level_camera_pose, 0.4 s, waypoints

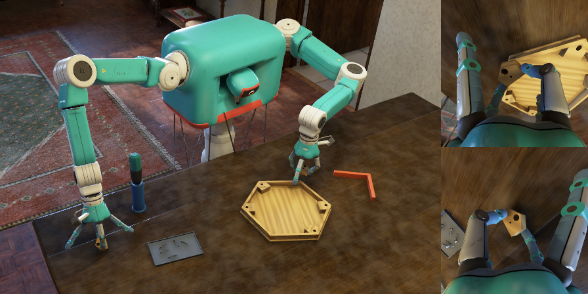R -315 1079 1003, 15 93 -33, -38 36 85, 37, tips 0 -25 124, 96 0 109, 0 25 123, -92 0 112. L 324 1019 1303, 0 100 2, 88 1 -47, 34, tips 0 23 123, 83 0 119, 0 -25 123, -75 0 122. Base. Camera 1104, 2 58 81, 100 -4 0
R421770501515593467462536585037t500500500i500500500m500500500r500500500 L581755576500600502588501453034t500500500i500500500m500500500r500500500 B500500500

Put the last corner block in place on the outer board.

R421771501504600491459510591048t500496500m500505500r497500497 L577762569500600500590501456019t500483492i502500499m500525488
